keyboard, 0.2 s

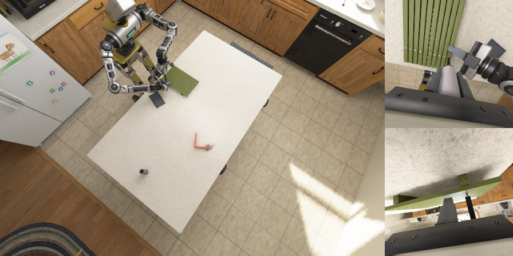R -166 1310 844, 59 57 58, -70 0 71, 0. L -197 1175 870, -1 100 0, -59 0 -81, 34. Base. Camera 1364, 3 95 30, 100 -4 0

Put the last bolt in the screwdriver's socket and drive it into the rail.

L> f3 x10
